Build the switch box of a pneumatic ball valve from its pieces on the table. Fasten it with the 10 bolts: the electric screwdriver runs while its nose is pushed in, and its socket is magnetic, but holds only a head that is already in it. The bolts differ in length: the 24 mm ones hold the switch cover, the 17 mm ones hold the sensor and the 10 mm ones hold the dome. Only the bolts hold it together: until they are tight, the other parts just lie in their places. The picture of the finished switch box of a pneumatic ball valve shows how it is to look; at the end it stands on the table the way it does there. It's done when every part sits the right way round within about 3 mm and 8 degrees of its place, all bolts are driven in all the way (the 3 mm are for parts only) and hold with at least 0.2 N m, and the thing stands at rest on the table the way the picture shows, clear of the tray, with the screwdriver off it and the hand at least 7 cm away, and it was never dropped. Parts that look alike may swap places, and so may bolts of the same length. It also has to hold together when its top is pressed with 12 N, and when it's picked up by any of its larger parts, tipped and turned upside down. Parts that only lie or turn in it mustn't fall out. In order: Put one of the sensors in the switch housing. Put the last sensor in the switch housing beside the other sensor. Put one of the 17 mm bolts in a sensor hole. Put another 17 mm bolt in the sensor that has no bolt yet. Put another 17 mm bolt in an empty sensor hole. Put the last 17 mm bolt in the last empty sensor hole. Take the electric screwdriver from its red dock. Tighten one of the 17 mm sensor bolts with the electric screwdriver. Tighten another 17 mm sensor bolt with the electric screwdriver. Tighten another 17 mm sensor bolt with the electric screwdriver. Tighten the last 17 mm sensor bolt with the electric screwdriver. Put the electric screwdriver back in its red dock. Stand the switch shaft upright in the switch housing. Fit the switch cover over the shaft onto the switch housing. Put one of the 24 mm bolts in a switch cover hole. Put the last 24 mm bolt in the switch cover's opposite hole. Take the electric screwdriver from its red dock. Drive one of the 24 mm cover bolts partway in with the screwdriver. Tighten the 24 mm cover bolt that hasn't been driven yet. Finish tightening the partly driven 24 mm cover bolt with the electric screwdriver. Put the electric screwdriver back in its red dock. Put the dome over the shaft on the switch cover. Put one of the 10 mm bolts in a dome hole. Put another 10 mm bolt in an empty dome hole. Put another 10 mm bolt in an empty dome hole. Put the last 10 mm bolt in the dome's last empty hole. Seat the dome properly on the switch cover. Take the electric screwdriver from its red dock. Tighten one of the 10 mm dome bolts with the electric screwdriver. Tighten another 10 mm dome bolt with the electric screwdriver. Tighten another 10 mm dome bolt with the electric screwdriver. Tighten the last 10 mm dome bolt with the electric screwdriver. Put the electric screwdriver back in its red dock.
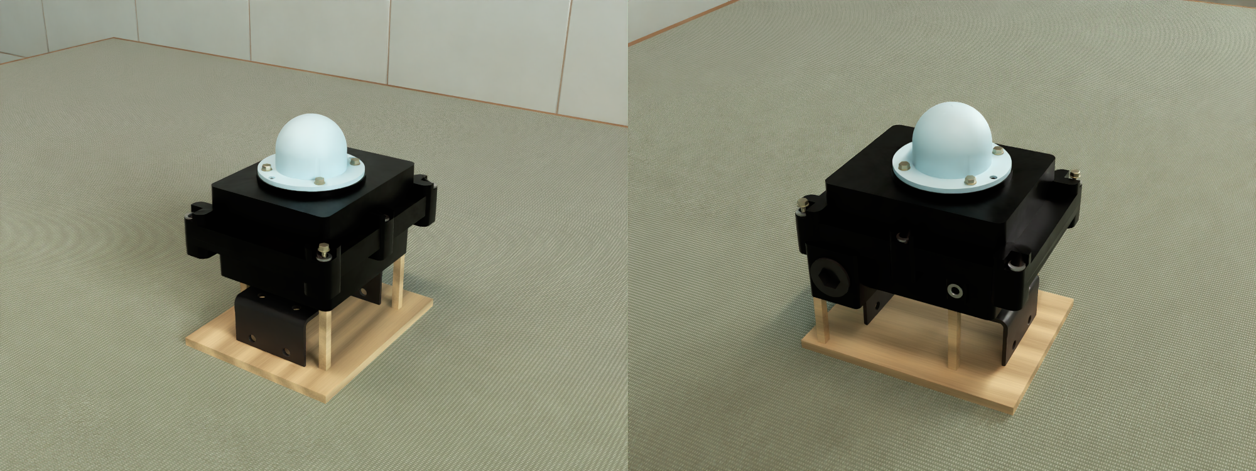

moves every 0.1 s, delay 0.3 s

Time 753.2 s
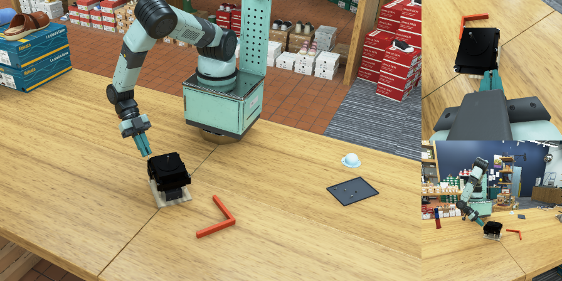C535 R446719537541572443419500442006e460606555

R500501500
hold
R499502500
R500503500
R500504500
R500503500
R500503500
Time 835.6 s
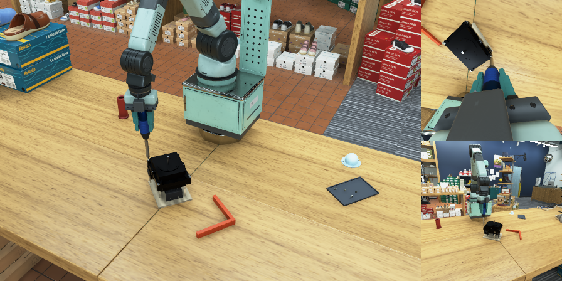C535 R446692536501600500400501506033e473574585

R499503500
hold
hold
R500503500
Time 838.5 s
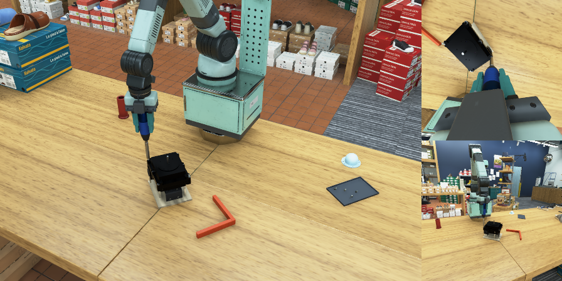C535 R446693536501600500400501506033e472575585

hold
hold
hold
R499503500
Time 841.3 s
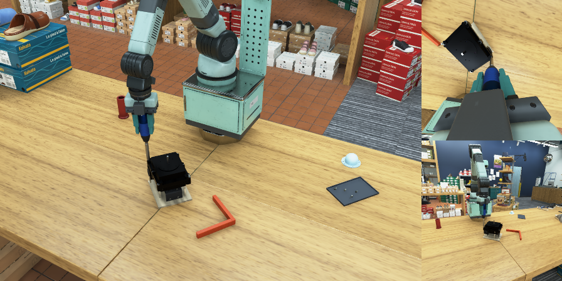C535 R447694536501600500400501506033e472575584

R499503500
hold
hold
hold
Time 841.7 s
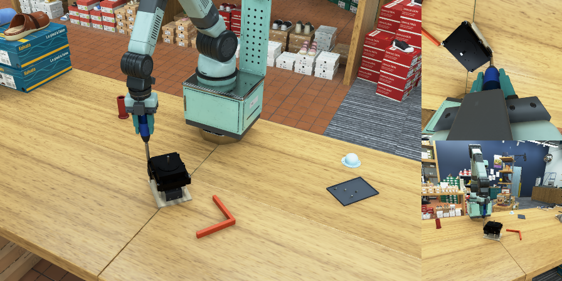C535 R446695536501600500400501506033e472575584

hold
R500503500
hold
hold
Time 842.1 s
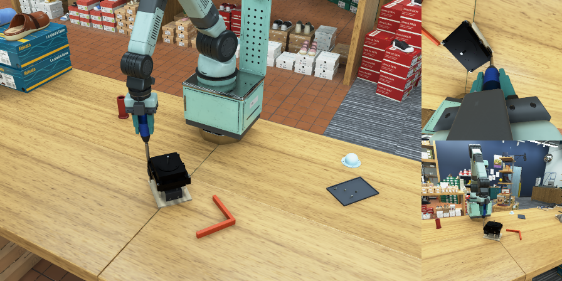C535 R446695536501600500400501506033e471575584

hold
R499503500
hold
hold
hold
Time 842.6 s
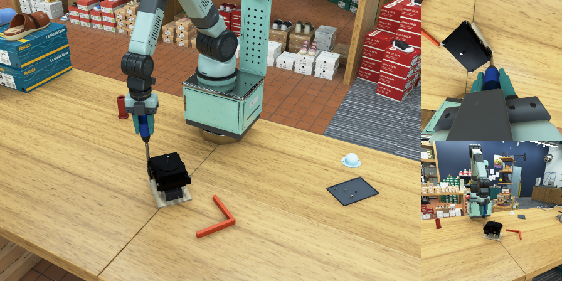C535 R447695536501600500400501506033e472575584

hold
Re507500493
hold
hold
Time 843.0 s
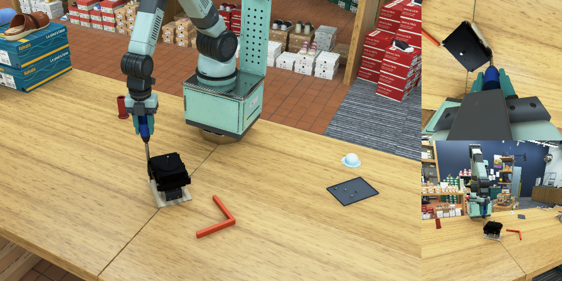C535 R447695536501600500400501506033e472575584

hold
hold
hold
hold
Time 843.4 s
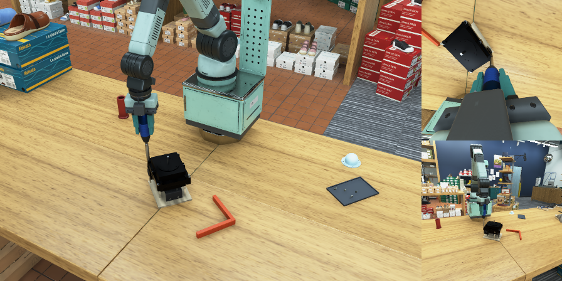C535 R446695536501600500400501506033e473575583

hold
hold
hold
hold
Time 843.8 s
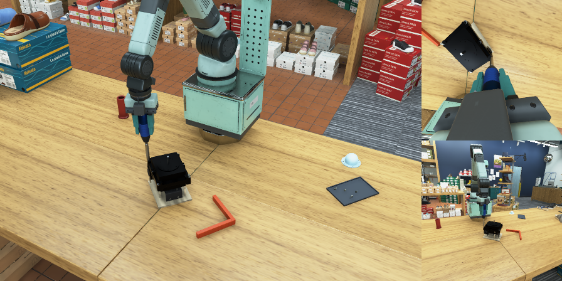C535 R446695536501600500400501506033e473575583

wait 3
R498500501499500500500
R496498502498500498500
R495498504497501496500
R495499504496501496500
R497495502499500499500
R500492499501500502500
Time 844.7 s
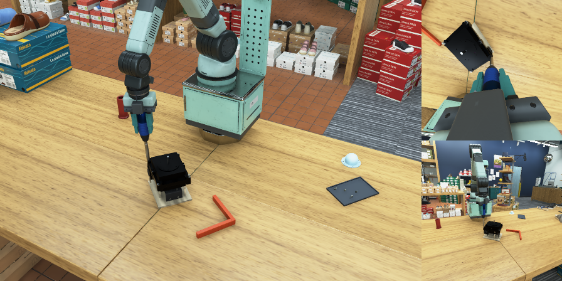C535 R445694536505600497400505507033e471575585

R501490499502500503500
R502491499
R503485497
R506478495
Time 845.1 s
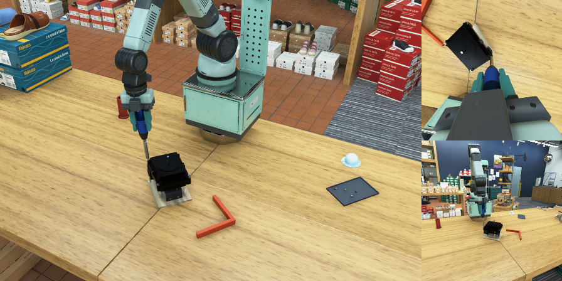C535 R445692537505600497400505507033e472574586

R513473489
R520472484500500501500
R528476480501500501500
R534484478501500501500
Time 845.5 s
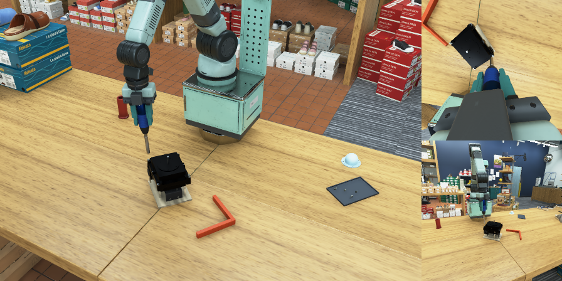C535 R448684534504600497400505507033e477571589

R538491476501500501500
R542495475501500502500
R542500476
R541502476501499501500
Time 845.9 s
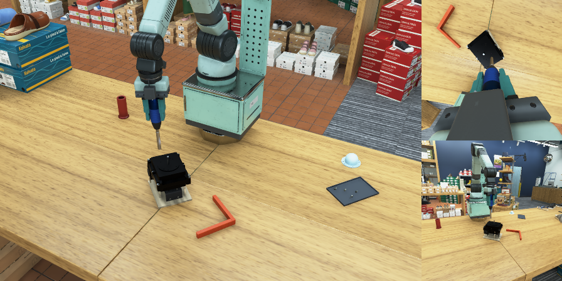C535 R462676525502600498400503507033e484569588

R532505481
R522507488
R512507493
R505506497
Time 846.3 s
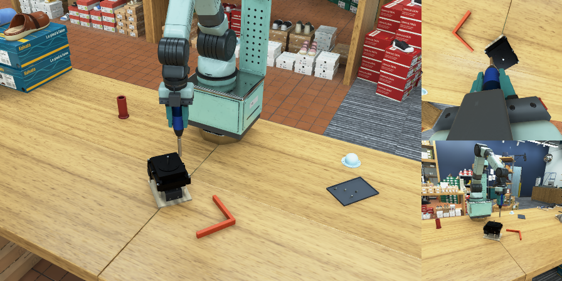C535 R479677515500600500400500506033e489571581

R501503499
hold
R500499500500500501500
hold
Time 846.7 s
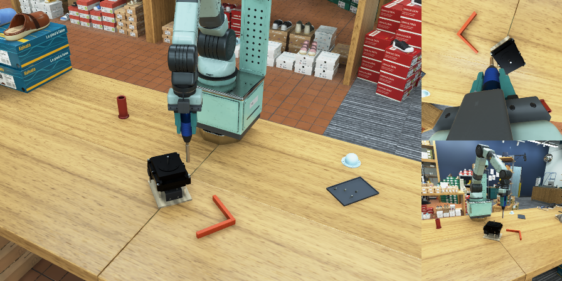C535 R482680513501600500400501506033e489572578

hold
hold
hold
hold
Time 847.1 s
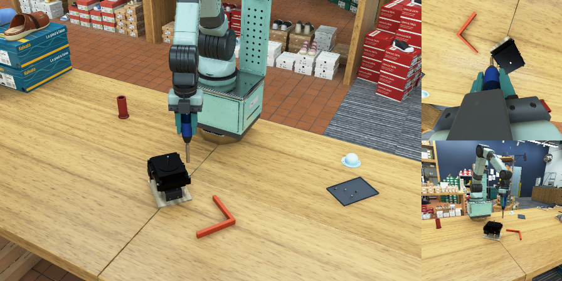C535 R482680513500600500400500506033e490572578

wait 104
R500502500
R500508500
R500514500
R500520500
R501521500
R501517500
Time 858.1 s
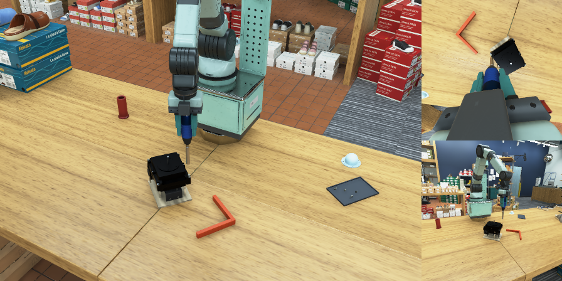C535 R482683513500600500400500506033e489574577

R501511500
R500507501
R500504501
R500502500
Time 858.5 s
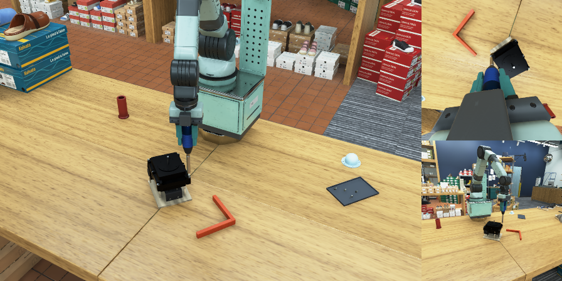C535 R482691513500600500400500506033e488576573

R500502500
hold
hold
hold
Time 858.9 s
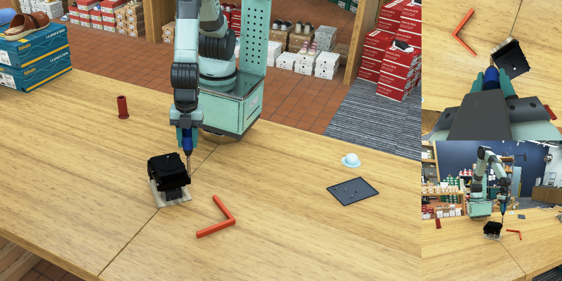C535 R482692513500600500400500506033e488577572

hold
hold
hold
hold
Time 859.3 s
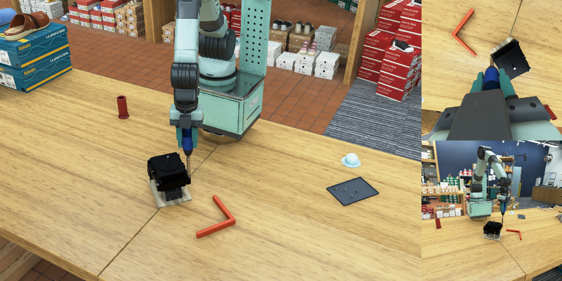C535 R482692513500600500400500506033e488577572

R500500500
R500502500
R500503500
hold
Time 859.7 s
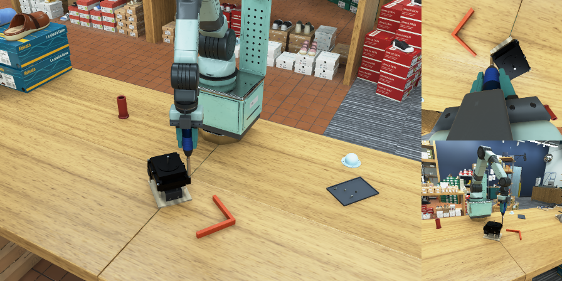C535 R482693513500600500400500506033e488577572

hold
hold
R500503500
hold
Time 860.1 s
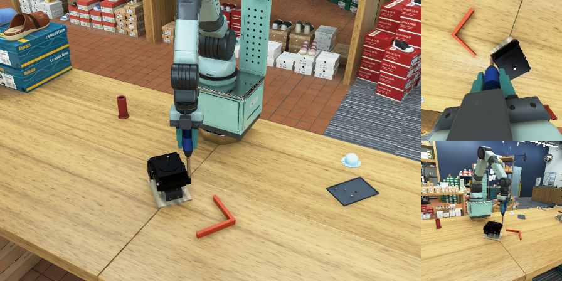C535 R482693513500600500400500506033e488577571

hold
hold
R500503501
hold
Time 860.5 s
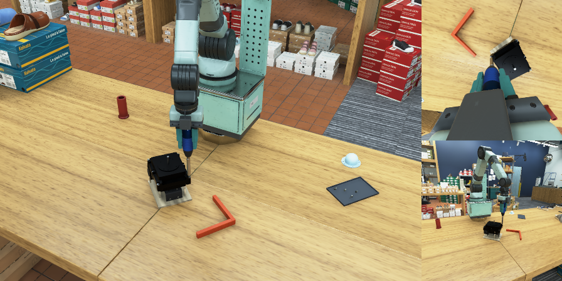C535 R482693513500600500400500506033e488577571

hold
hold
R500503500
hold
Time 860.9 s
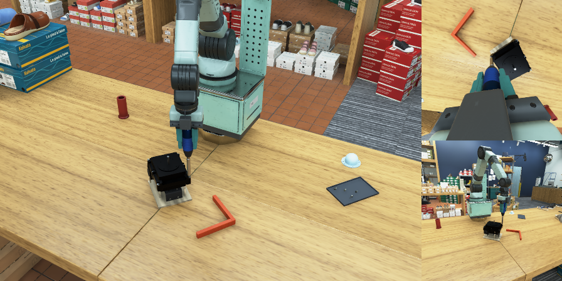C535 R482693514500600500400500506033e488577571

hold
hold
R500503500
hold
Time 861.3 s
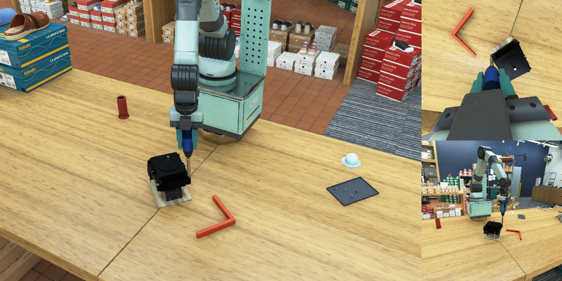C535 R482694513500600500400500506033e488577571

hold
R500503500
hold
hold
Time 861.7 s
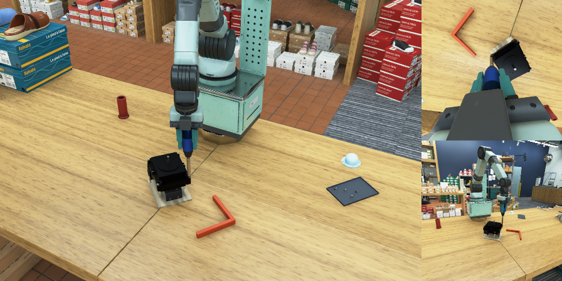C535 R482694513500600500400500506033e488577571

hold
R500503500
hold
hold
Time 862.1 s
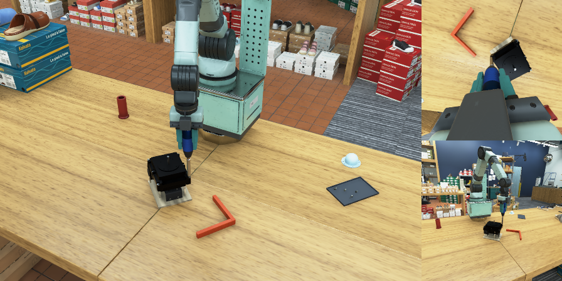C535 R482694513500600500400500506033e488577571

R500503501
hold
R500503500
R500503500
